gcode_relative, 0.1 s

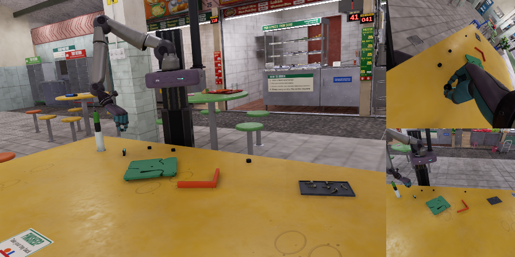R 240 -221 113, 0 0 -100, 31 95 0, 7, tips 16 31 124, 16 62 126, 7 44 67, -10 41 59, -21 41 54. Base. Camera 1673 361 421, -96 -15 -22, -13 99 -8

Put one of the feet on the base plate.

G91 G1 X19.4 Y8.8 Z0.0 A0.1 B-0.1 C-1.4 S0.0
